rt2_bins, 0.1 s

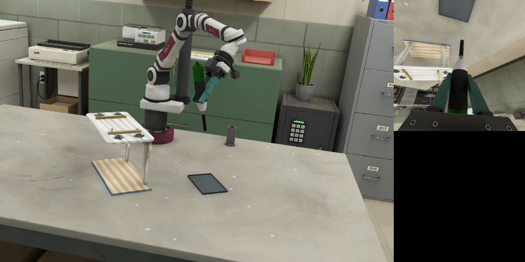R 428 253 319, 49 -36 -79, 72 68 13, 35. Camera 1778 473 669, -94 -15 -32, -19 98 9

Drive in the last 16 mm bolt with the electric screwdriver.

0 139 112 131 126 126 127 174
